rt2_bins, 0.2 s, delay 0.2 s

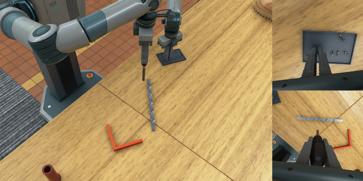R 622 0 313, 0 -1 -100, 62 -78 0, 28. L 541 321 15, -1 0 -100, 31 95 0, 7. Base. Camera 1058 -569 1020, -39 47 -79, 76 65 0

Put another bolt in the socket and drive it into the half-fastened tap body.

0 128 128 128 128 128 128 216 128 128 128 128 128 128 236 128 128 128
